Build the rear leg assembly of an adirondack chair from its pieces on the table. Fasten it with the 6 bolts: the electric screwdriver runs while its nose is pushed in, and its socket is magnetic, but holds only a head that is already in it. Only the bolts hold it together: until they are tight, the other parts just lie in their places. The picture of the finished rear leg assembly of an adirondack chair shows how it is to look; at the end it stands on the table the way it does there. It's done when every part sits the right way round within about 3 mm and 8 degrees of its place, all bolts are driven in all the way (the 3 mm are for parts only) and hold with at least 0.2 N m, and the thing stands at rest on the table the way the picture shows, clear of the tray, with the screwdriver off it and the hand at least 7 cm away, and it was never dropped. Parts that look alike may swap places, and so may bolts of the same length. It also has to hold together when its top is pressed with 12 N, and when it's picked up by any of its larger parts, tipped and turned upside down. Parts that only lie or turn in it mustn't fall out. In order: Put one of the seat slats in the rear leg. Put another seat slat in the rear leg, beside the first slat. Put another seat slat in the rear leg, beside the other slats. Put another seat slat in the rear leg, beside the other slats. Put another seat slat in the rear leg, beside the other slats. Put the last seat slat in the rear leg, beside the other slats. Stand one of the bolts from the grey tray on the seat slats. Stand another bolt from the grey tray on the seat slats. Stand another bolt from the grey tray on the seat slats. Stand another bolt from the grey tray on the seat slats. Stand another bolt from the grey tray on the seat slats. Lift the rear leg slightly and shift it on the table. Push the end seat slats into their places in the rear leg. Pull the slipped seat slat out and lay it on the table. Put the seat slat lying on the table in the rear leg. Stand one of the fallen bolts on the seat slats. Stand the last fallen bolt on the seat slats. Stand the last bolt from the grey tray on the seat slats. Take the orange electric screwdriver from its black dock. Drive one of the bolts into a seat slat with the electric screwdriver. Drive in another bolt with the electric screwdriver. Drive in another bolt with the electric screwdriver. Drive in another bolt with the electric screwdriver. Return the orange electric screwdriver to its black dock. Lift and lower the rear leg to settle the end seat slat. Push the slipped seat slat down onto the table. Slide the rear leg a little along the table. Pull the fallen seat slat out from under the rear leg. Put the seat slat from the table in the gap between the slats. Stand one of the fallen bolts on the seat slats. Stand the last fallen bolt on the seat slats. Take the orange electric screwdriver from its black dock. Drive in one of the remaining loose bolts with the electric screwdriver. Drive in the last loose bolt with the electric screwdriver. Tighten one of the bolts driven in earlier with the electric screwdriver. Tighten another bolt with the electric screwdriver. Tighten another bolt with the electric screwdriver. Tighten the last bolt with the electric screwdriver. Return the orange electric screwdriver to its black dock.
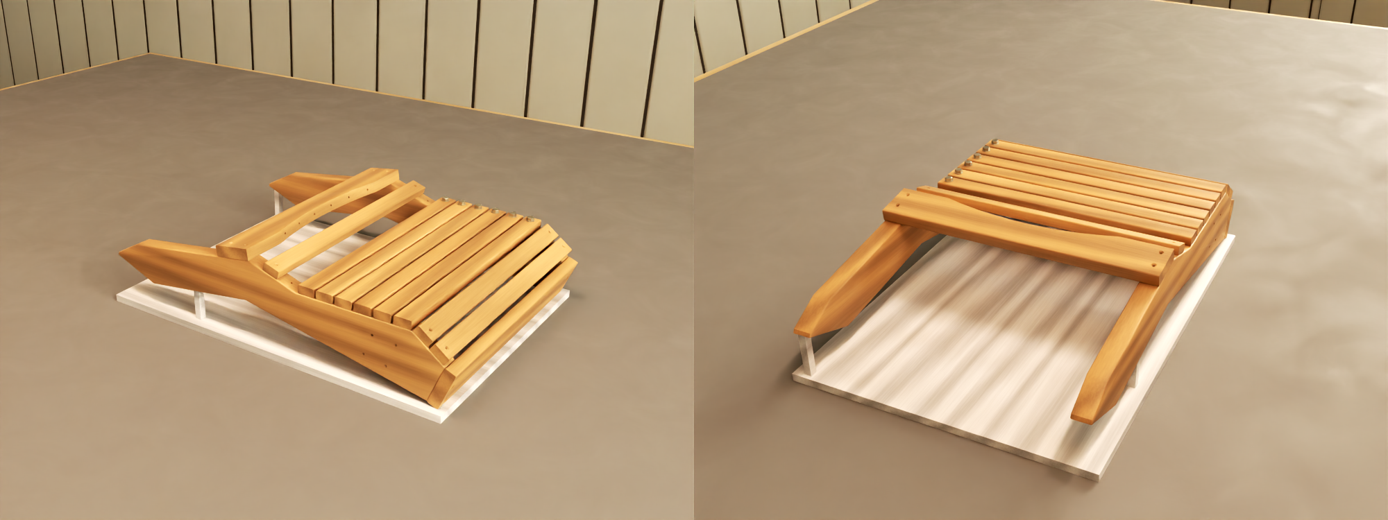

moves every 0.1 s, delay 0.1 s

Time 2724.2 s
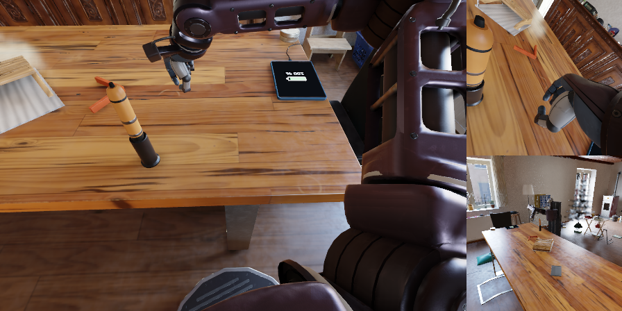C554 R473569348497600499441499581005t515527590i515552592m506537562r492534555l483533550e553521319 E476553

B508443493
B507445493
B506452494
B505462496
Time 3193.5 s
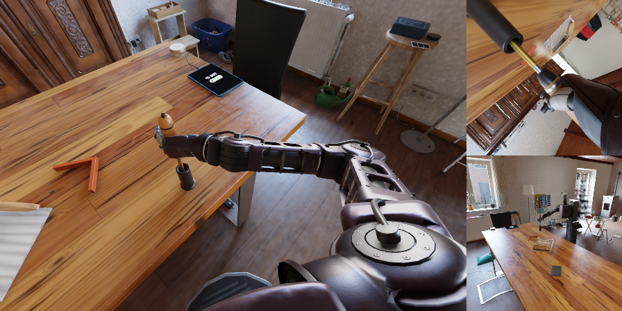C554 R462596340450508586416520449000t516558595i518562605m504535603r490547601l477556592e568592309 E476553

R499520499
R499515498
R500508498
R500503498
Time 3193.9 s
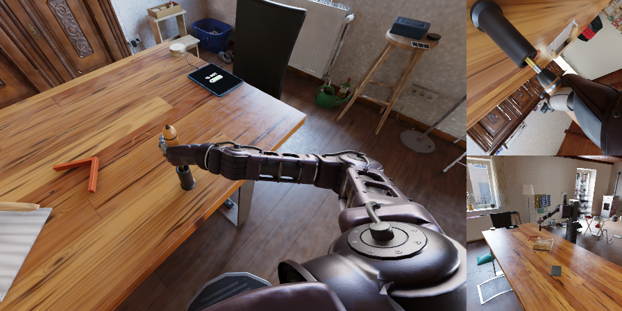C554 R462604340450508586416520449000t516558595i518562605m504535603r490547601l477556592e568596306 E476553

Rt504525477
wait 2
Rt504524478
Ri499484496
Rm500493496
R499500500
R499502500t504524479
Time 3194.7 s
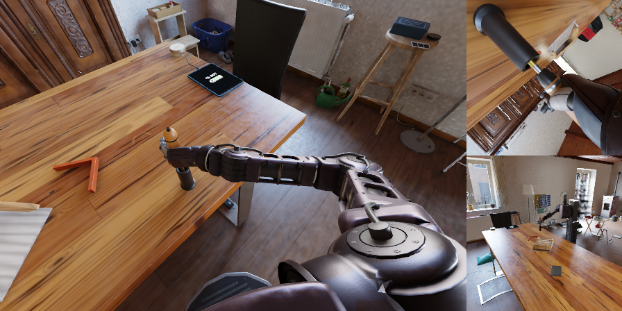C554 R463605339450508586416520449000t516559595i518562605m504535603r490547601l477556592e568597305 E476553

R499505500
R499506500m500494497
R499506499i499485497
R499505499t504525478
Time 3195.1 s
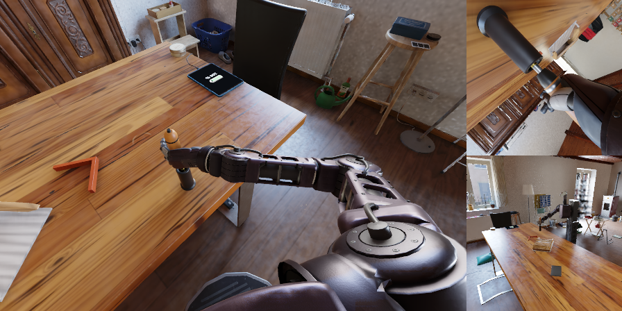C554 R462607340450508586416520449000t516558595i518562605m504535603r490547601l477556592e568598305 E476553

R500505499
R500504499
R499503499
R499502499
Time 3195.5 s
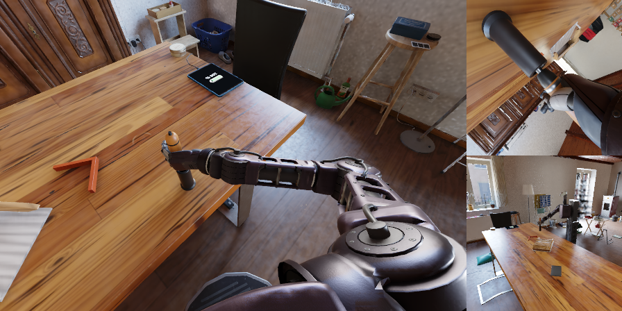C554 R463609340450508586416520449000t516558595i517562605m504535603r490547601l477556592e568599304 E476553

R499503499
R500503499
R499503499
R499503499
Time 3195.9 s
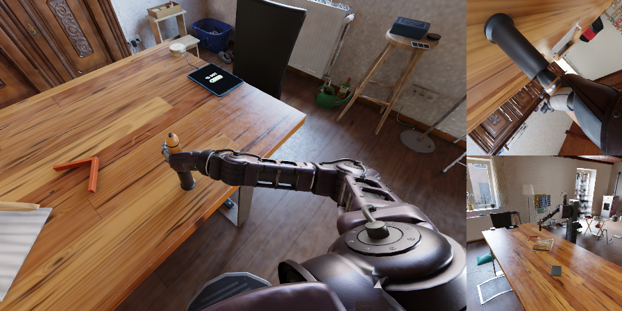C554 R462611340450508586416520449000t516558595i517562605m504535603r490547601l477556592e567600303 E476553

R499504498
R500504498l499500500
R500503499
R499503499499500500500
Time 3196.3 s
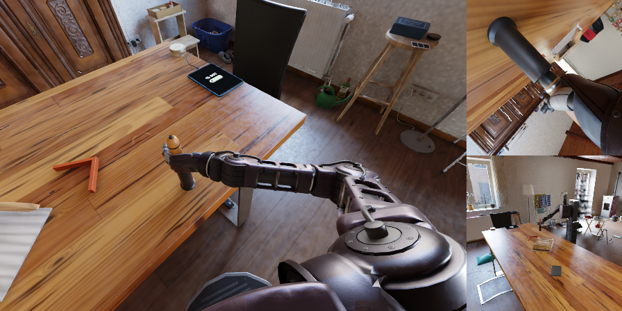C554 R462612340450508586416520449000t516558595i517562605m504535603r490547601l477556592e567601302 E476553

R499504499l501499500
R499504499
R499499499
hold
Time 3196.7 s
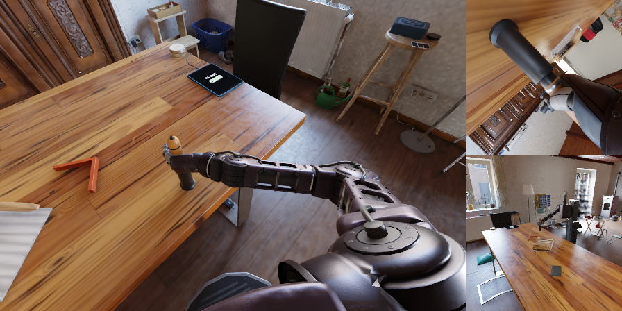C554 R462613340449508586416519449000t516558595i517562605m504535603r490547601l477556592e567601302 E476553

hold
hold
hold
hold
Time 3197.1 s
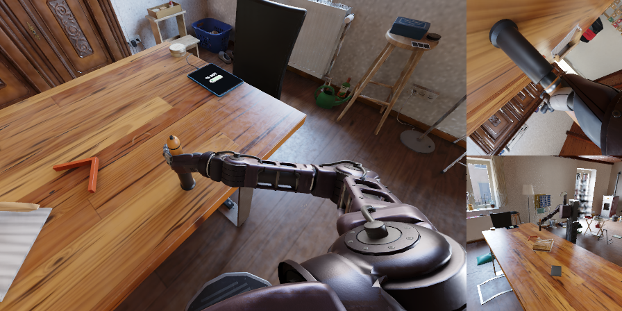C554 R462613340449508586416520449000t516558595i517562605m504535603r490547601l477556592e567601302 E476553

hold
hold
hold
hold
hold
Rl499500500
hold
Rt505525477
Rl501499500
hold
hold
Rt504524478
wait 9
Rt504524479
hold
Rt504522481i500486497m500494497
R499500498t501511492i500494499m500497499
Rt500500499i500501500m500501500l500501500
Rt500498500i500503500m500503500r500503500l500503500
Rt500496500i500505500m500505500r500505500l500504500
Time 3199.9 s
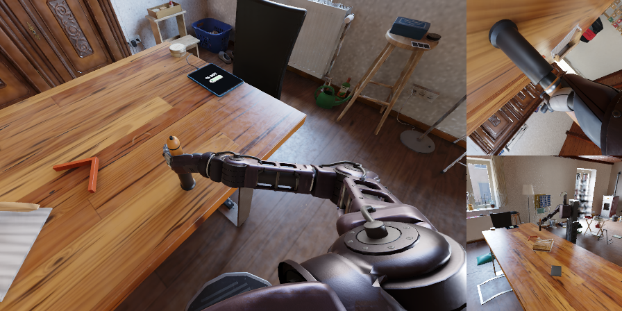C554 R462613340449508586416519449000t516557596i518563605m504536603r490547601l477556592e567601302 E476553

Rt498477506i500513500m501522501r500512501l500512500
Rt497453507i500527498m501537501r500524501l500524497
Rt497436505i500528496m500546500r500533502l500528493
Rt498457503i500514498m499530500l500518494
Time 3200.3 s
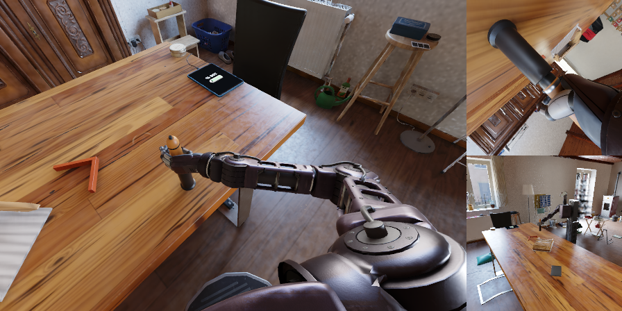C554 R462613340449508586416519449034t515527603i518584605m505563605r490564602l476574592e567601302 E476553

R499500500t499477500i500501500r500516499l500506497
Rt499495500i500496502
hold
R499500500501500500500
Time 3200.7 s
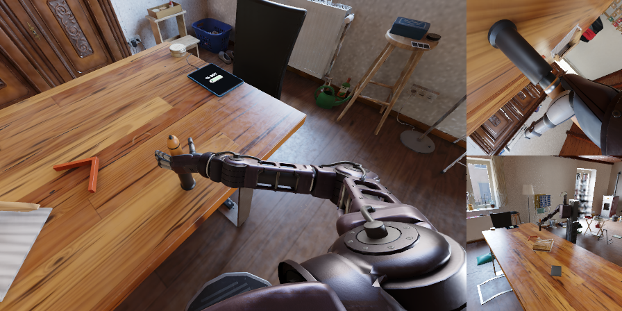C554 R462613340450509586416519449081t513493604i518590604m504585605r490586602l477584588e567601302 E476553

hold
Ri500499500
hold
hold
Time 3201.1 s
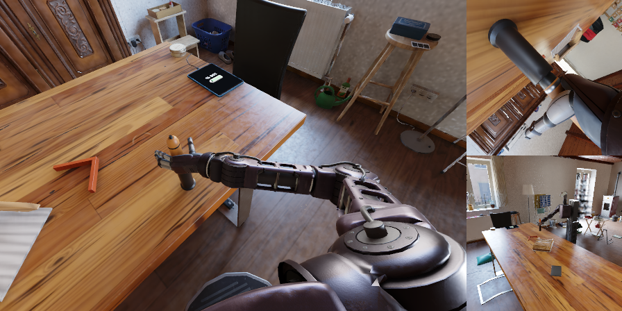C554 R462613340450508586416520449081t512493604i518588605m504585605r490586602l477583588e567601302 E476553

hold
Ri500503499
R500500499i500504499
Ri500505499
R502500496
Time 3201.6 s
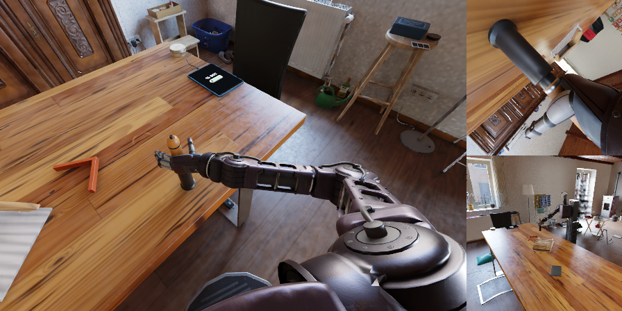C554 R462613340450508586416520449081t512494604i517588605m504585605r490586602l477584588e567601302 E476553

R503499492
R505499487i500501500
R506499484i501500500
R508499480i500499500
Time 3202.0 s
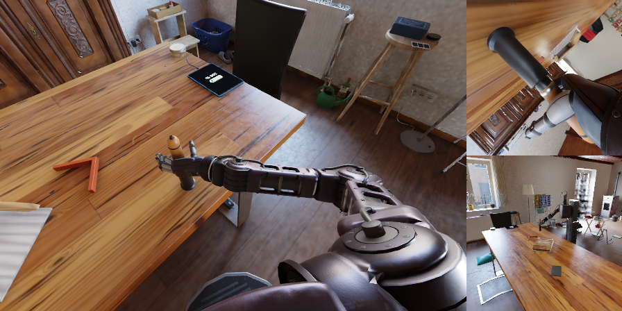C554 R464613336450508586416520449081t512494604i518590604m504585605r490586602l477584588e569602300 E476553

R510499477i500496501
R513500474
R514501471
R514501471
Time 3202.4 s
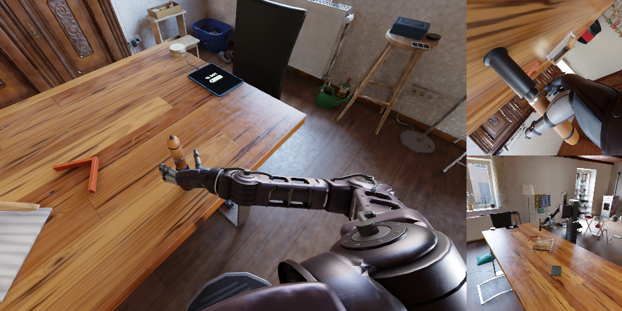C554 R469613327450508586416520449080t512494604i518586605m504585605r490586602l477584588e573603295 E476553

R513500470
R512500474
R509499478
R506500485
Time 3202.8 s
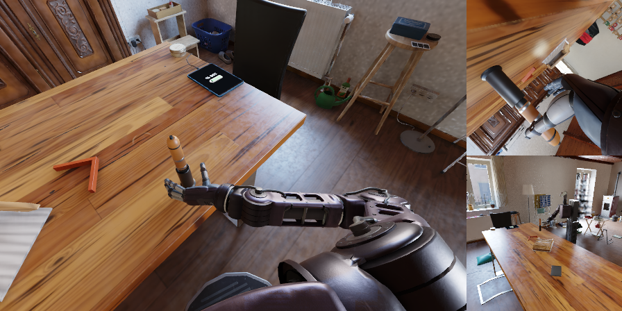C554 R474613317450508586416520449080t512494604i518586605m504585605r490586602l477584588e579605288 E476553

R502500492
R500500497
hold
hold
hold
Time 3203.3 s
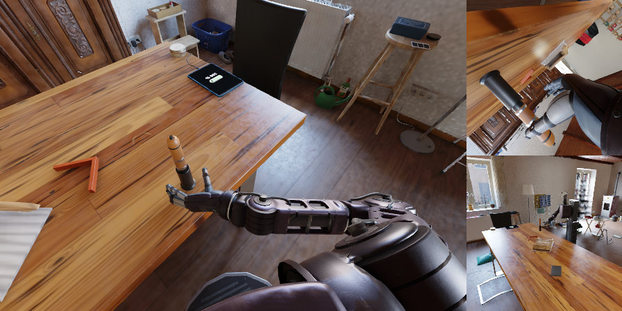C554 R475613314450508586416520449080t512494604i518586605m504585605r490586602l477584588e581605285 E476553

hold
E501500
E517500
E545500
E577500
E598500
E600500
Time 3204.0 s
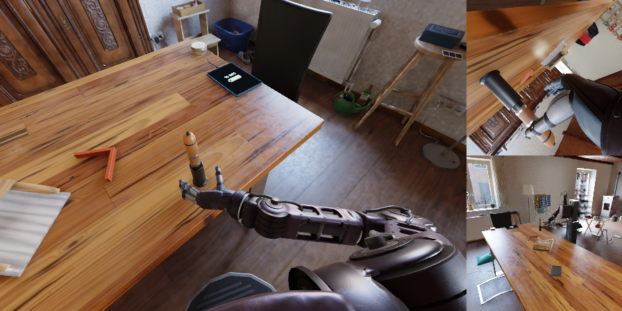C554 R487613317462508592410520461080t512494604i518586605m504585605r490586602l477584588e588605274 E484553

E580500
hold
hold
hold
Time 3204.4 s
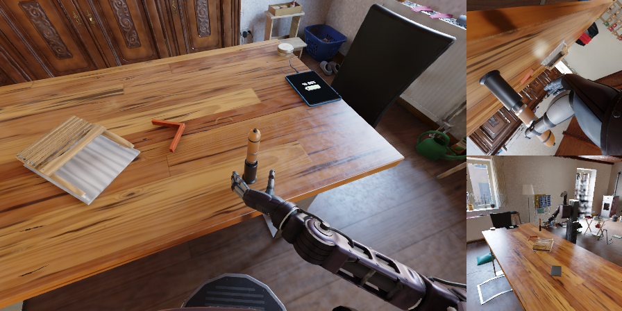C554 R518613316497508600402520495080t512494604i518586605m504585605r490586602l477584588e598605241 E505553

hold
hold
hold
hold
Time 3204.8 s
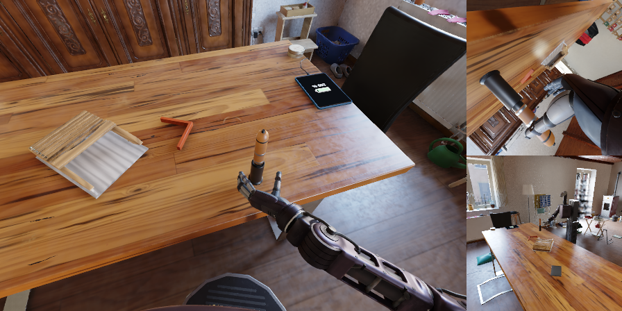C554 R521613316499508600402520498080t512494604i518586605m504585605r490586602l477584588e598605238 E506553

hold
hold
hold
hold
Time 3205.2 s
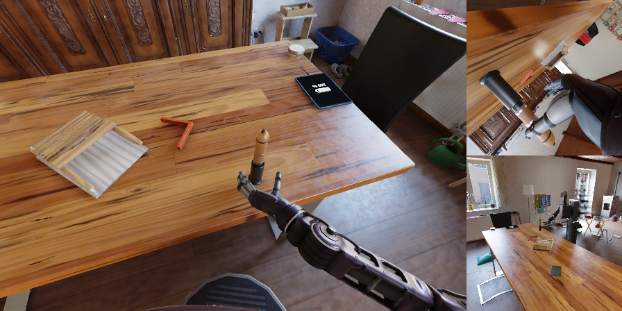C554 R521613316499508600402520498080t512494604i518586605m504585605r490586602l477584588e598605238 E506553

hold
hold
hold
hold
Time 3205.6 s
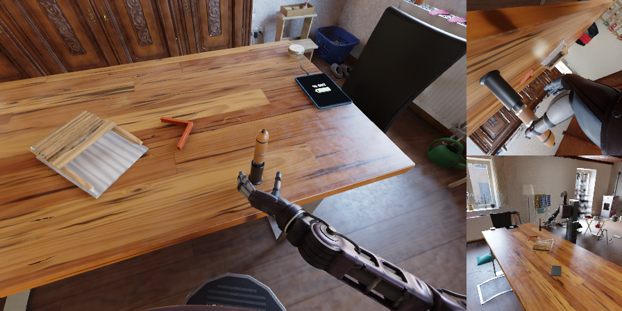C554 R521613316499508600402520498080t512494604i518586605m504585605r490586602l477584588e598605238 E506553

done
